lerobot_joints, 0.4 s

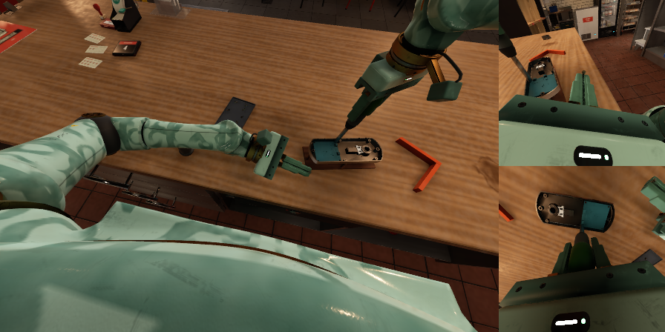R joints 127 39 -115 106 133 -91 52, 503 -181 176, 1 0 -100, -59 81 0, 35. L joints 62 34 -86 111 129 -23 91, 365 -87 88, -13 -97 -19, -92 19 -34, 2. Torso joints 230. Base. Camera 172 14 481, 40 9 -91, 23 -97 0
{"right_j1.pos": 127.0, "right_j2.pos": 38.7, "right_j3.pos": -114.6, "right_j4.pos": 106.1, "right_j5.pos": 132.6, "right_j6.pos": -91.3, "right_j7.pos": 52.5, "right_grip.pos": 32, "left_j1.pos": 62.0, "left_j2.pos": 33.6, "left_j3.pos": -85.6, "left_j4.pos": 111.3, "left_j5.pos": 129.5, "left_j6.pos": -23.4, "left_j7.pos": 90.9, "left_grip.pos": 1, "t1.pos": 230.4, "forward.pos": 0.0, "left.pos": 0.0, "turn_left.pos": 0.0}

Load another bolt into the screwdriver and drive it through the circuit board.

{"right_j1.pos": 126.5, "right_j2.pos": 38.6, "right_j3.pos": -114.7, "right_j4.pos": 105.8, "right_j5.pos": 132.3, "right_j6.pos": -91.0, "right_j7.pos": 52.2, "right_grip.pos": 23, "left_j1.pos": 62.1, "left_j2.pos": 33.6, "left_j3.pos": -85.6, "left_j4.pos": 111.3, "left_j5.pos": 129.5, "left_j6.pos": -23.5, "left_j7.pos": 91.0, "left_grip.pos": 0, "t1.pos": 230.2, "forward.pos": 0.0, "left.pos": -0.3, "turn_left.pos": 0.0}
